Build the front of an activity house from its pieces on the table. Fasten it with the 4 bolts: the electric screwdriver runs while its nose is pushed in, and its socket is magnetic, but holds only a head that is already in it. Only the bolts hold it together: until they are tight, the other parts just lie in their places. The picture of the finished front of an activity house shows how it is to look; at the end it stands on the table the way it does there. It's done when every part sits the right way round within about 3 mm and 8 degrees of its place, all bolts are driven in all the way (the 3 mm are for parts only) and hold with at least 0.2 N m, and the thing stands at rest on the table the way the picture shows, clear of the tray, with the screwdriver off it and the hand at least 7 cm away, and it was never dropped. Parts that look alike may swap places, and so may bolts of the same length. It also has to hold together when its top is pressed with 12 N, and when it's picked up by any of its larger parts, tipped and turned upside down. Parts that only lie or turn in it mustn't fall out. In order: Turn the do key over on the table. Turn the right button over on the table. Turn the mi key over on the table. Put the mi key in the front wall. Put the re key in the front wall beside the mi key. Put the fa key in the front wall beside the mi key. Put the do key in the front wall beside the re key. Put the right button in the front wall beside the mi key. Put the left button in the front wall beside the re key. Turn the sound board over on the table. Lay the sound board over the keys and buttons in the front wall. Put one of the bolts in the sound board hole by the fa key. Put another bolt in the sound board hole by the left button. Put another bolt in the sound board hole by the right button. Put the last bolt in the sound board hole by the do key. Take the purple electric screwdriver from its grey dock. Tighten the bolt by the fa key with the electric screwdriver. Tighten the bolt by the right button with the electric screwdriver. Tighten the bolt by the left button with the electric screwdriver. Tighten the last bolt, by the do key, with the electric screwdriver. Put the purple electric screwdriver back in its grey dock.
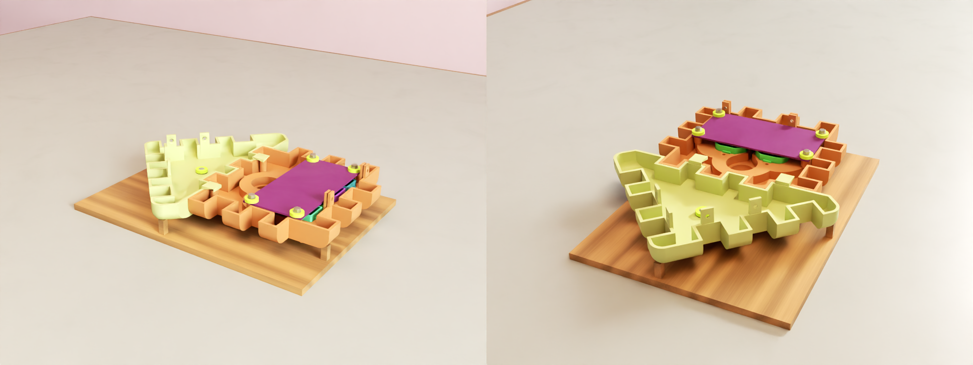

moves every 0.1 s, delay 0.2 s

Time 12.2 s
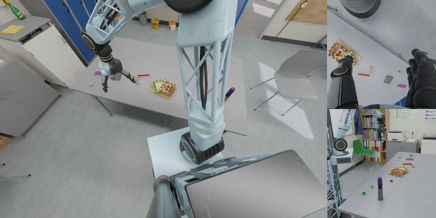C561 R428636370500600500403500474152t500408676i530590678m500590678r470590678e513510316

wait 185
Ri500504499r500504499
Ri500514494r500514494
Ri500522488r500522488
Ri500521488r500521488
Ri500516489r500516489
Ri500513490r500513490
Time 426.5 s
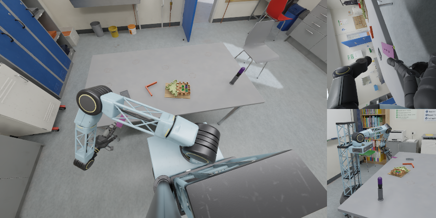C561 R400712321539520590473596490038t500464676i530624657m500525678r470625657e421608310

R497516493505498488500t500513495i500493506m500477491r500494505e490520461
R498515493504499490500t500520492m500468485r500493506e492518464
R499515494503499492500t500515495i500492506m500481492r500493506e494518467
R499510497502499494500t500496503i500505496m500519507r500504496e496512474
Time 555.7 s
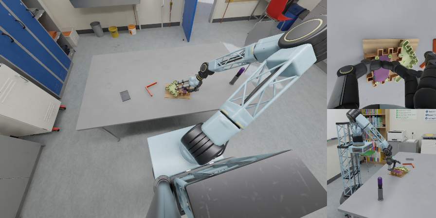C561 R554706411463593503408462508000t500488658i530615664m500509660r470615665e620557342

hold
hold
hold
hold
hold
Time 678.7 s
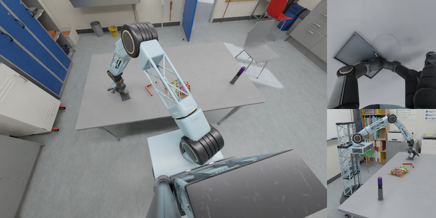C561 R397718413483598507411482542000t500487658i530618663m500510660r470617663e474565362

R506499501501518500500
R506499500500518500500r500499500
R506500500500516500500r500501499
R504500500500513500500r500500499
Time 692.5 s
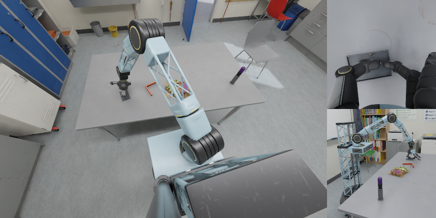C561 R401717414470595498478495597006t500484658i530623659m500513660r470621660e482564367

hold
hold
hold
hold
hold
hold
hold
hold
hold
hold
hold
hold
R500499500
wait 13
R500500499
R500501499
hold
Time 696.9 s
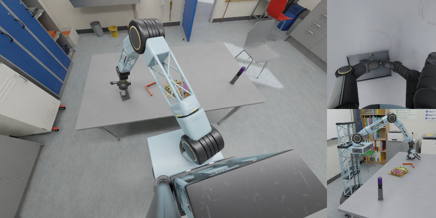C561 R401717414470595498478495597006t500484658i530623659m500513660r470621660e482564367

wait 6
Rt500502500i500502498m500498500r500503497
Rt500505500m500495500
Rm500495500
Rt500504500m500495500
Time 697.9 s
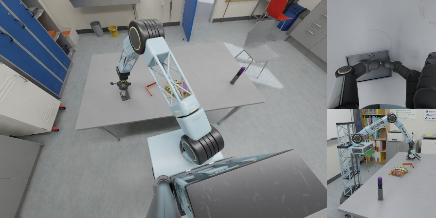C561 R401718414470595498478495597004t500485658i530623659m500513660r470621660e482565367

Rt500499500m500499499
Rt500501498i500500499m500496497r500502498
Ri500497502r500499501
Rt500502499i500496503m500496498r500498502
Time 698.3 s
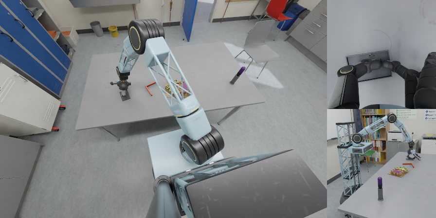C561 R401718414470595498478495597000t500487658i530622659m500510661r470620661e482565367

Ri500498502r500498502
Rr500497502
R500499500i500502499
R500498500
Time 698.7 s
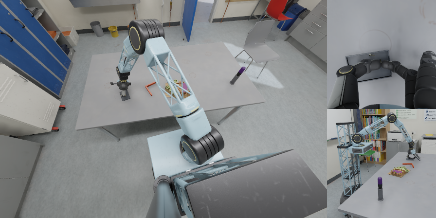C561 R401718414470595498478495597000t500487658i530614666m500510660r470618663e482565367

R500498500
R500496500r500501499
R500495500i500499501
R500494500i500498501
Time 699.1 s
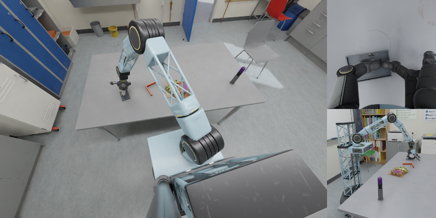C561 R401717414470595499478494597000t500487658i530615665m500509660r470613667e482564367

R500494500i500499501
hold
Ri500498501
R500500501i500500499
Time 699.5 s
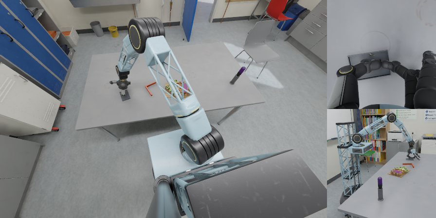C561 R401715414470595498478495597000t500487658i530614666m500509660r470611668e482563366

Ri500501499
Ri500497502
Ri500494504
Ri500495503
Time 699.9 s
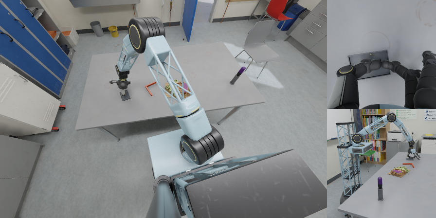C561 R401715414470595498478495597000t500487658i530614665m500509660r470611668e482563366

hold
Ri500499500
hold
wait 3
Ri500501500m500497499
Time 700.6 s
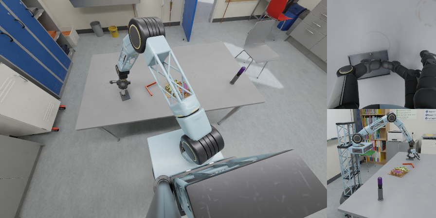C561 R401715414470595498478495597000t500487658i530608669m500509660r470611668e482563366

R500501499500500501500i500502499r500505496
R500502498i500503498m500498499r500506495
R501503498i500504498r500507495
R500503499i500504497r500508494
R500504500i500504498
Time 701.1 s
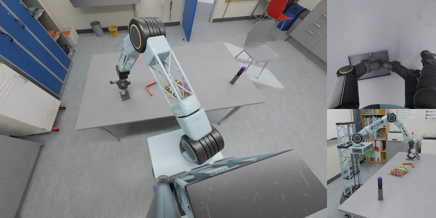C561 R401715413469595498478495597000t500487658i530610668m500510661r470611668e483563367

R501503500t500501499i500503498r500505496
R501502500
R500501500m500499499r500501499
Rt500501500i500499500m500499500r500499501
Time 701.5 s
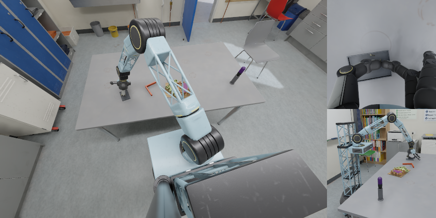C561 R401717413469595498478495597000t500487658i530615665m500510661r470619662e483564367

Rt500499500i500499501m500501500
hold
Rt500498500m500502500
Rt500497500i500501499m500504500r500501499
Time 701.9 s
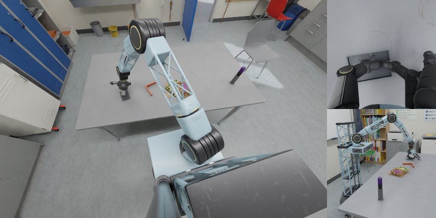C561 R401717413469595498478495597000t500487658i530615665m500510661r470619662e482564367

Rt500498500i500505495r500504497
Ri500506495r500505496
Ri500508493
Ri500506495r500504496
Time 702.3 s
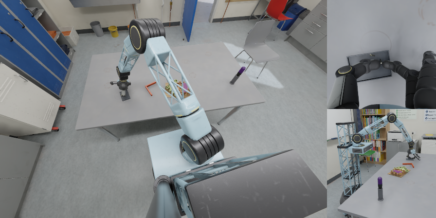C561 R401717413469595498478495597006t500484658i530617664m500513661r470619662e482564367

R501498500
R503494500i500502498r500503497
R505489500r500505496
R506485501r500503497
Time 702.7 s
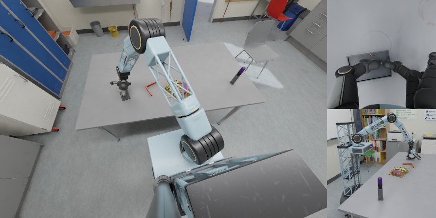C561 R401717413469595498478495597006t500484658i530624658m500514661r470621660e483563367

R506484501r500504496
R505487501r500501499
R503490501r500501499
hold
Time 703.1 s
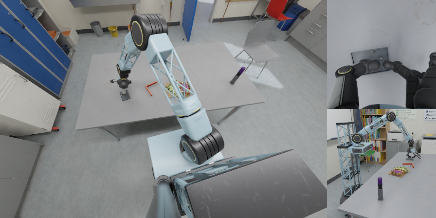C561 R403711414469595499478494597006t500484658i530624657m500514661r470624657e486558366

hold
hold
hold
hold
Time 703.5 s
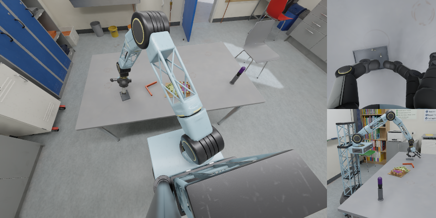C561 R404709414469595498478495597006t500484658i530624657m500514661r470624657e486558365

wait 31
R499503499500503500500
R498506499500507500500
R496510498499510500500
R496511498499511500500
R496510499500510500500
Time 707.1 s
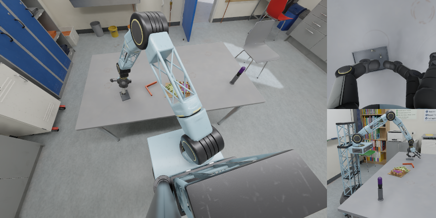C561 R403711414469595500485495599006t500484658i530624657m500514661r470624657e483559364

R497507500500507500500
R499504500500504500500
hold
hold
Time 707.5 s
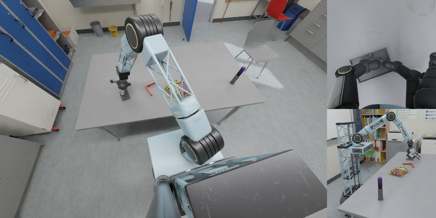C561 R402715414469595503498496600006t500484658i530624657m500514661r470624657e480560363

hold
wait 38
R500501501
R499503501500498500500
R499505501500497500500
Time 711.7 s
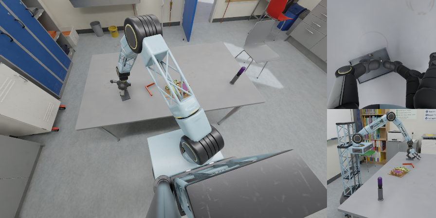C561 R402715413469595503499496600006t500484658i530624657m500514661r470624657e479560363

R499505501
R499503500
hold
R500500500
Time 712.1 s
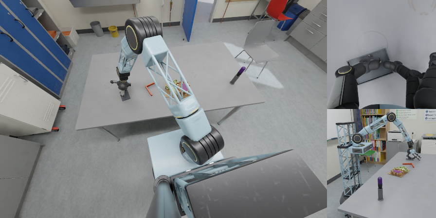C561 R401717414469595503496496600006t500484658i530624657m500514661r470624657e479562364

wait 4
R500501499
hold
R500501499
R500502500
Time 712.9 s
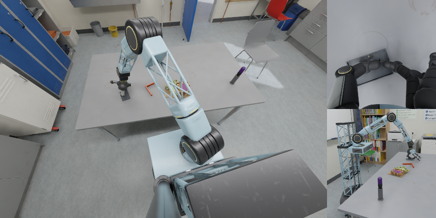C561 R401717414469595503496496600006t500484658i530624657m500514661r470624657e479562364

R500503500
R500502500
R500500500
hold
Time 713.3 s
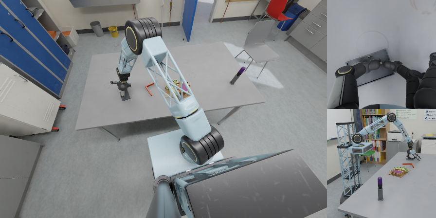C561 R401718414469595503496496600006t500485658i530624657m500514661r470624657e479563365

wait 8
Rt500499501
hold
hold
hold
hold
Rt500503500m500496499
Rt500505500m500494499
hold
Rt500504500m500495500
Rt500499500m500499499
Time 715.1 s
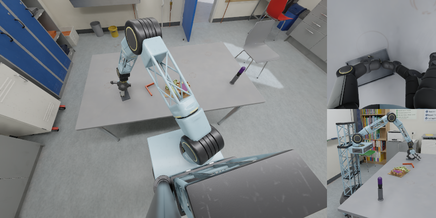C561 R401718414469595503496496600000t500487658i530624657m500510660r470624657e479563365

Rt500501499i500496504m500496498r500495504
Ri500494505r500493506
Rt500502499i500493506m500496498r500493506
Ri500492506r500492506
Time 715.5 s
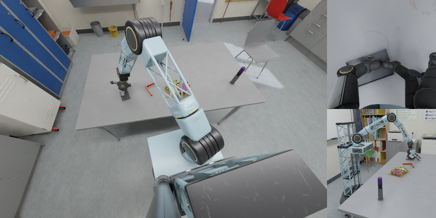C561 R401718414469595503496496600000t500487658i530622659m500510660r470621660e479563365

Ri500492506r500492506
R500499500i500492506r500492506
R500498499i500493504r500492506
R500497499r500492505
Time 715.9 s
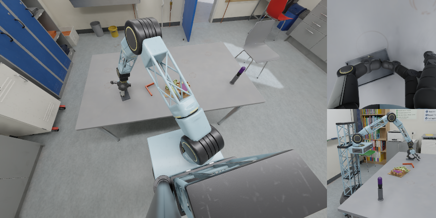C561 R401718414469595503496495600000t500487658i530613667m500510660r470616664e479563364

R500496500i500498501r500494504
R500495501r500495503
R500494501
R500495501
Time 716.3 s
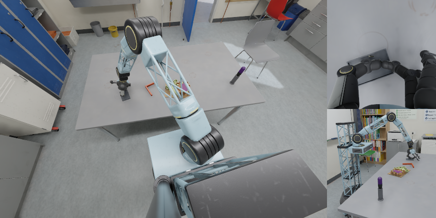C561 R401716414469595503496496600000t500488658i530608669m500509660r470609668e479561364

hold
hold
hold
hold
hold
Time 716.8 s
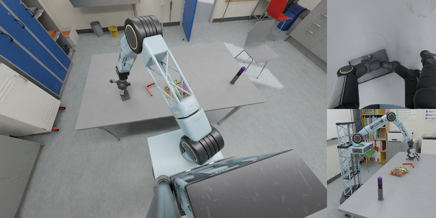C561 R401715414469595503496496600000t500488658i530608669m500509660r470608669e480561363

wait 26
R503497501499501500500r500501500
R508494503499503499500i500502499r500502499
R517491507498506498500m500498499r500503498
R526490510496510497500i500503498
R538491514494514497500i500503498r500503498
R545493515493517496500r500503498
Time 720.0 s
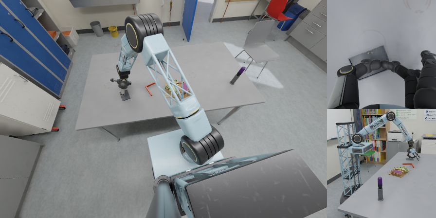C561 R406712416471596502503498600000t500488658i530610668m500509660r470610668e482557363

R547492516493518495500i500503498
R545492513493518494500r500502499
R545492512494518494500
R546492512494518494500i500501499r500501499
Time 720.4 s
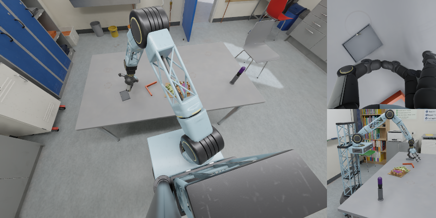C561 R425709422477597499528507596000t500488658i530613666m500509660r470613666e487553362

R546492510494518493500r500501499
R545493509495518493500
R544494508496519493500r500501499
R546495507496519493500
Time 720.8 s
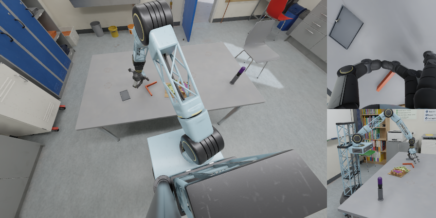C561 R445705426485599496554512583000t500488658i530614665m500509660r470615665e490549361

R545495506496518493500i500501500
R545493504496518493500
R547493500497519492500
R550495496497521492500
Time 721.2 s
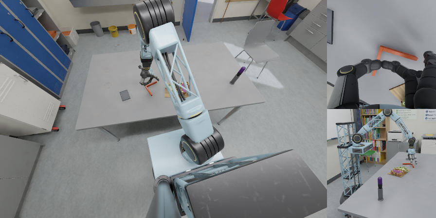C561 R465703429493599493577510563000t500488658i530616664m500509660r470615664e491547360

R552496495497522491500i500502499
R554497495498523490500
R555498494499524490500i500503498
R555500491499524489500
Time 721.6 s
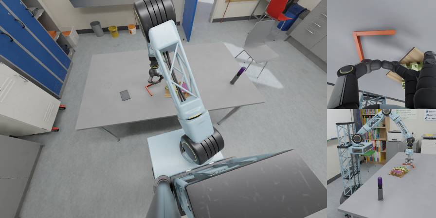C561 R488700428502599490594502535000t500488658i530617664m500509660r470615664e491545358

R555502489499524489500
R553503486500524488500
R552503484501524488500
R550503483501524488500
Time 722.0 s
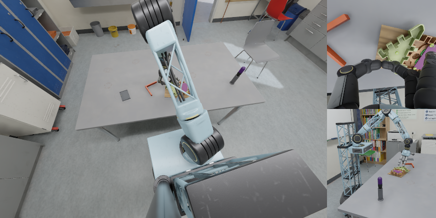C561 R512701423512598486599488498000t500488658i530619662m500509660r470615664e490546358

R548504482502524488500
R544505483503522488500
R536506484502518490500
R526506487502513492500
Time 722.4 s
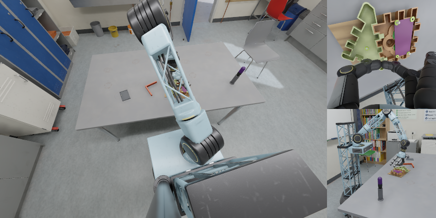C561 R534702416522596482589473462000t500488658i530619662m500509660r470615664e485550358

R515506492501508495500
R507504496
R503503499500501499500
R501501500500500499500
